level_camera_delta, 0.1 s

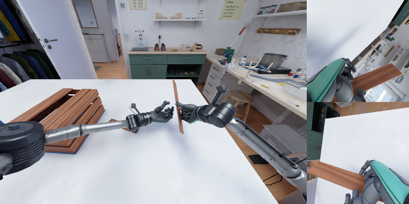R 121 326 401, -76 17 63, 49 79 37, 27, tips 16 19 107, 17 77 108, 6 45 63, -10 43 56, -21 42 51. L 99 329 423, 78 -58 22, -48 -79 -38, 31, tips 16 -15 108, 16 -79 108, 7 -43 74, -10 -40 66, -21 -39 60. Base. Head 0 23. Camera 1215, 0 59 80, 100 0 0

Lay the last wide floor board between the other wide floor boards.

R500500500500500500485t500506498i501493498m500500500r500499500l500499500 L508496499498498500499i500500500m500500500r500500500l500500500 B500500500
